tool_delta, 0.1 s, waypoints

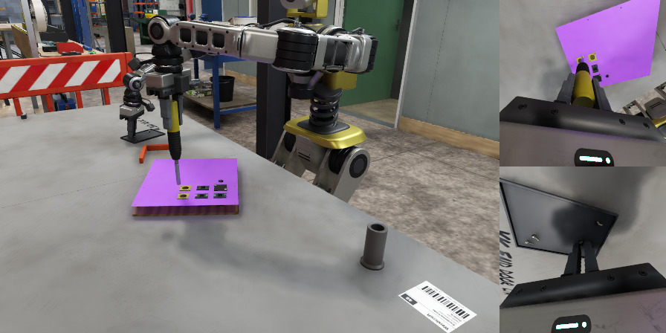R -465 469 1431, -16 99 4, -20 0 -98, 8. L -184 258 882, 0 100 0, 45 0 89, 30. Base. Camera 485, 0 39 92, 100 0 0

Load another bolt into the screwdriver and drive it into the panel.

R500500501500500500492 L500500499500500498490 B500500500
